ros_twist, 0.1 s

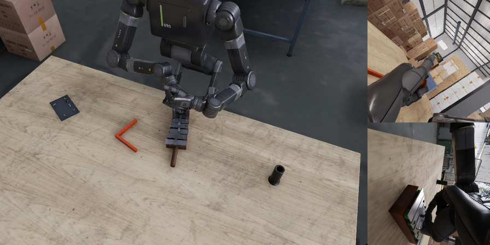R 350 152 61, 76 23 -61, -29 96 0, 0, tips 18 40 106, 19 50 107, 7 44 64, -10 42 57, -22 41 52. L 358 82 226, -41 -89 21, -91 40 -10, 0, tips 67 -95 79, 22 -32 70, 5 -30 61, -11 -29 58, -29 -50 72. Base. Camera 1167 517 1083, -58 -25 -77, -40 91 1

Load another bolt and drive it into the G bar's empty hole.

right_twist: {linear: {x: 0.000, y: 0.000, z: 0.000}, angular: {x: 0.00, y: 0.00, z: 0.00}}
right_gripper: {position: 0.000}
right_thumb: {thumb_x: 0.000, thumb_y: 0.000, thumb_z: 0.000}
right_index: {index_x: 0.000, index_y: 0.000, index_z: 0.000}
right_middle: {middle_x: 0.000, middle_y: 0.000, middle_z: 0.000}
right_ring: {ring_x: 0.000, ring_y: 0.000, ring_z: 0.000}
right_little: {little_x: 0.000, little_y: 0.000, little_z: 0.000}
left_twist: {linear: {x: 0.003, y: -0.009, z: -0.013}, angular: {x: 0.00, y: 0.00, z: 0.00}}
left_gripper: {position: 0.000}
left_thumb: {thumb_x: 0.000, thumb_y: 0.000, thumb_z: 0.000}
left_index: {index_x: 0.000, index_y: 0.000, index_z: 0.000}
left_middle: {middle_x: 0.000, middle_y: 0.000, middle_z: 0.000}
left_ring: {ring_x: 0.000, ring_y: 0.000, ring_z: 0.000}
left_little: {little_x: 0.000, little_y: 0.000, little_z: 0.000}
cmd_vel: {linear: {x: 0.000, y: 0.000}, angular: {z: 0.00}}
